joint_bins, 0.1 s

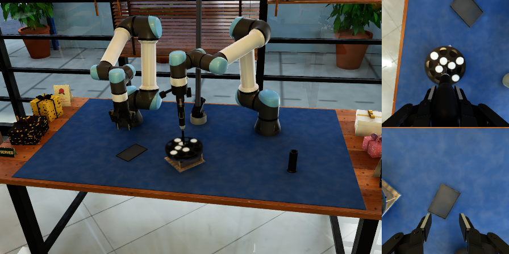R joints -3 -13 125 112 90 -3, 434 -306 950, 1 0 -100, 0 -100 0, 52. L joints 34 8 90 98 90 -41, 437 0 1048, -2 0 -100, -97 -26 2, 34. Camera 2000 385 1867, -85 -19 -49, -19 98 -4

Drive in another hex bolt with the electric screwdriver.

128 128 128 128 128 128 156 128 129 129 129 128 128 73
